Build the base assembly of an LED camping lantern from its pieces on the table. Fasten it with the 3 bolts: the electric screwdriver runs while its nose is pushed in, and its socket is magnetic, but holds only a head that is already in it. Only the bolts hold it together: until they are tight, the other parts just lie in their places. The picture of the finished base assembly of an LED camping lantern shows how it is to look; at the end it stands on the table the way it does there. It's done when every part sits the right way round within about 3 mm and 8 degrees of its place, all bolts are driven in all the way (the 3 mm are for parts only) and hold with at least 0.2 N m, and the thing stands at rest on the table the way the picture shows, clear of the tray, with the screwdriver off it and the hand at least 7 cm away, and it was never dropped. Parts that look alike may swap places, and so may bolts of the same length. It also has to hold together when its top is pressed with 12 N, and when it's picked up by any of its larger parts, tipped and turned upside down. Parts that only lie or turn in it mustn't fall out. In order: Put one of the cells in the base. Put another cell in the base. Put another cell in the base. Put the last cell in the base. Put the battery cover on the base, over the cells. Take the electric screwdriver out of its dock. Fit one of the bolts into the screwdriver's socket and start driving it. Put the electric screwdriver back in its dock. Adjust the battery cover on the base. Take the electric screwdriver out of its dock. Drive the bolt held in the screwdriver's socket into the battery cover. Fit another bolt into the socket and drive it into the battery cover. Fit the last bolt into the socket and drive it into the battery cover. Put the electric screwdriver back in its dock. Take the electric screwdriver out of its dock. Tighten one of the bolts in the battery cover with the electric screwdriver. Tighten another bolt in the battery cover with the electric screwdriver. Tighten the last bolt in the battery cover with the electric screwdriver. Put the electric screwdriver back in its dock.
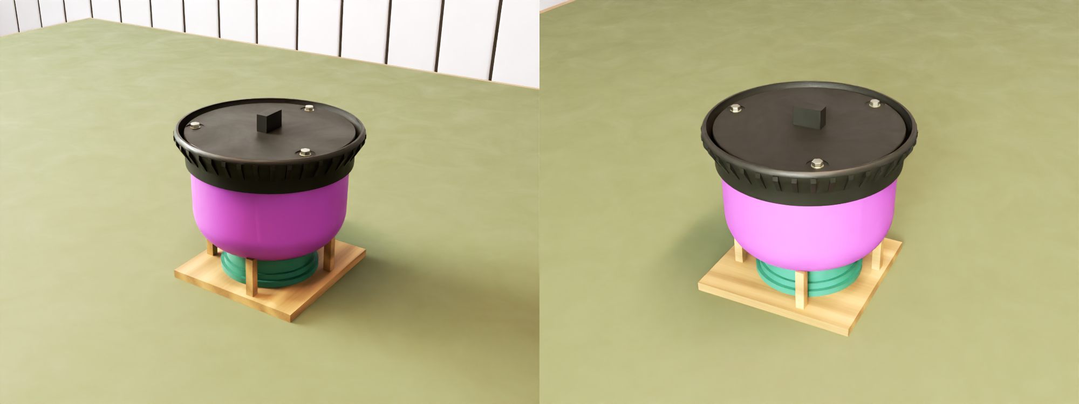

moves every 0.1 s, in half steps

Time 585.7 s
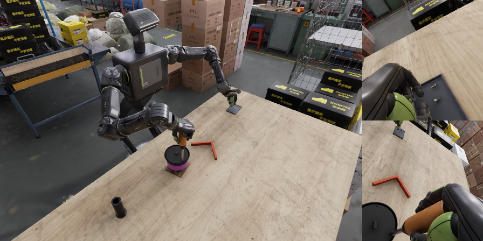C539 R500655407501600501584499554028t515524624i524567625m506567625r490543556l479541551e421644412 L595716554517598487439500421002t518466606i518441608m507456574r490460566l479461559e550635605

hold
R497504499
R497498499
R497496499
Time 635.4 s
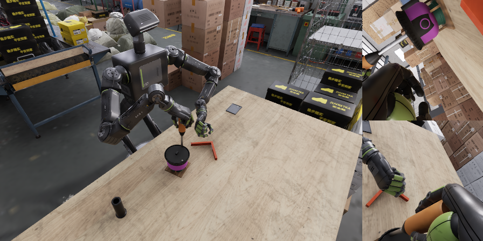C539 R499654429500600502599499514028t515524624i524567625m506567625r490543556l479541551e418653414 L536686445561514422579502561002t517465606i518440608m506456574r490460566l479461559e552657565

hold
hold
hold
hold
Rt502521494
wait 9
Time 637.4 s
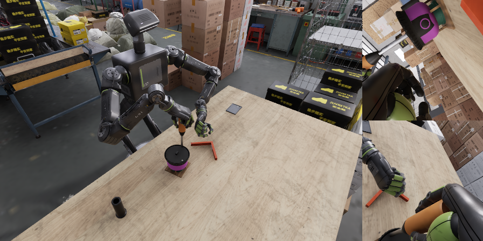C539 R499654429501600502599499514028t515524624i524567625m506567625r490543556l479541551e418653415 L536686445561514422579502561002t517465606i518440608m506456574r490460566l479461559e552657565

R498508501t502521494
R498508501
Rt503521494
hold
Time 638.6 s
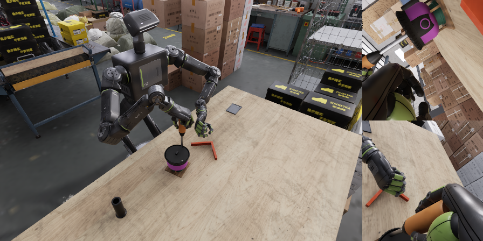C539 R500655428501600502599499514028t515524624i524567625m507567625r490543556l479541551e418654415 L536686445561514422579502561002t517465606i518440608m506456574r490460566l479461559e552657565

R499502503
R499498503t503521494
R499498503
R499498503
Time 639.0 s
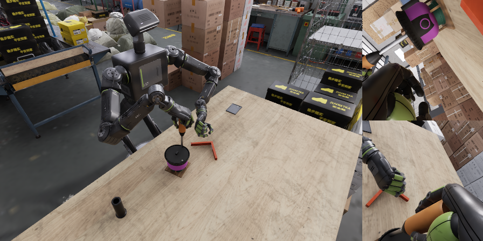C539 R500654429501600502599499514028t515524624i524567625m507567625r490543556l479541551e418653415 L536686445561514422579502561002t517465606i518440608m506456574r490460566l479461559e552657565

R499498503
R499498503
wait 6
Rt503521494
hold
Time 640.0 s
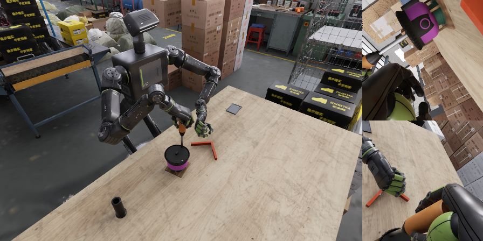C539 R500654429500600502599499514028t515524624i524567625m507567625r490543556l479541551e418653415 L536686445561514422579502561002t517465606i518440608m506456574r490460566l479461559e552657565

hold
hold
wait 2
R496498501
R492498495504500494500
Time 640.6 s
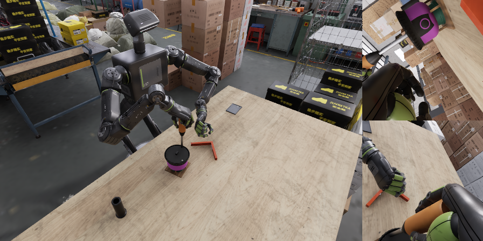C539 R499654429500600502599499514028t515524624i524567625m507567625r490543556l479541551e418653415 L536686445561514422579502561002t517465606i518440608m506456574r490460566l479461559e552657565

R487498488509500490500
R479500478514500486500
R475500473518500485500i498488496
R472502470521500482500
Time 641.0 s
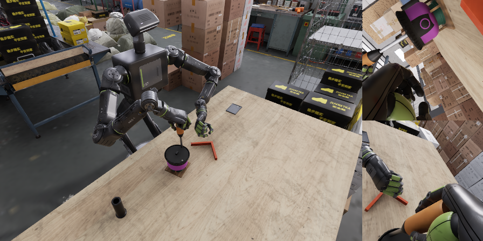C539 R496654425510599512598489513028t515524624i524567625m507567625r490543556l479541551e410657415 L536686445561514422579502561002t517465606i518440608m506456574r490460566l479461559e552657565

R472504472521500482500
R472508472521500482500
R473510474521500482500
R474510478519500482500t502521494
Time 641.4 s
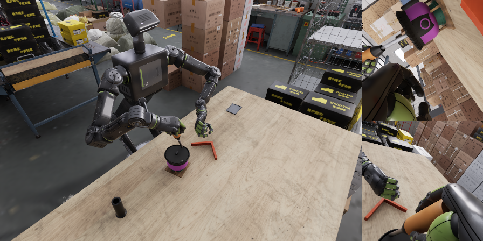C539 R491656419522594526596474511028t516524624i524567625m507567625r490543556l479541551e399663419 L536686445561514422579502561002t517465606i518440608m506456574r490460566l479461559e552657565

R480508480516500485500
R488502490509500490500
R496494500505500496500
R501484502
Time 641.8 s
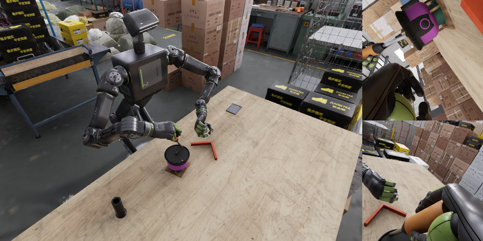C539 R488658416531588535593465507028t515524624i524567625m507567625r490543556l479541551e395666421 L536686445561514422579502561002t517465606i518440608m506456574r490460566l479461559e552657565

R503476501498500501500
R503472503493500505500i498489497
R507470506487500511500
R512466508479500518500
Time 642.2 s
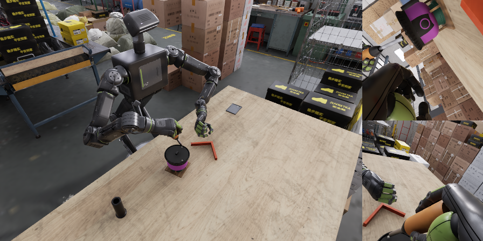C539 R489653416527591531595469509028t515524624i524567625m507567625r490543556l479541551e398662418 L536686445561514422579502561002t517465606i518440608m506456574r490460566l479461559e552657565

R515464511474500522500
R516462513473500525500
R516462513473500525500
R514466510474500522500
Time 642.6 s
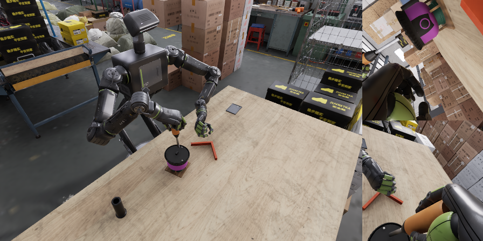C539 R492646417509599512598489514028t515524624i524567625m507567625r490543556l479541551e408651413 L536686445561514422579502561002t517465606i518440608m506456574r490460566l479461559e552657565

R514474508478500517500
R508484505486500509500
R501492504495500504500
hold
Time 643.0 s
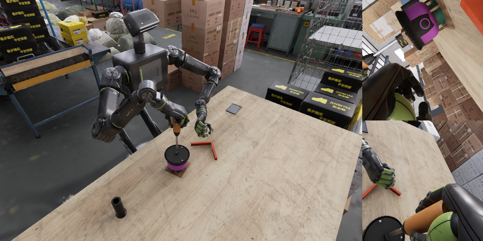C539 R493644417501600502599499514028t515524624i524567625m507567625r490543556l479541551e414645411 L536686445561514422579502561002t517465606i518440608m506456574r490460566l479461559e552657565

Rm500490496
hold
Rt502521494
Rm499490496
hold
